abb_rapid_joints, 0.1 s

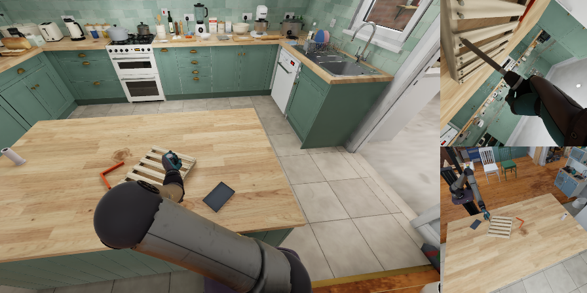R joints -70 54 -34 109 45 -47 -88, 588 262 200, 86 -51 -10, 49 86 -13, 0, tips 35 64 102, 20 38 67, 6 37 67, -9 33 62, -22 32 59. Torso joints 680. Base. Camera 22 146 808, 70 -9 -71, -13 -99 0
MoveAbsJ [-70.0,54.2,-34.4,108.8,44.9,-46.6,-87.8], vmax, fine, tool0;
g_MoveTo 0.0;
Set_thumb [34.6,63.9,102.3];
Set_index [20.1,38.1,66.9];
Set_middle [5.6,36.9,67.0];
Set_ring [-9.5,33.2,62.4];
Set_little [-22.0,31.5,59.4];
Set_torso [679.8];
Set_base [0.0,0.0,0.0];

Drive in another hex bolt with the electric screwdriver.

MoveAbsJ [-69.8,54.6,-34.1,108.6,44.8,-46.7,-87.4], vmax, fine, tool0;
Set_thumb [34.4,65.0,102.3];
Set_index [21.1,46.2,56.1];
Set_middle [5.7,46.4,59.2];
Set_ring [-11.2,43.2,54.3];
Set_little [-22.5,41.6,46.6];
Set_base [-0.1,0.0,0.0];
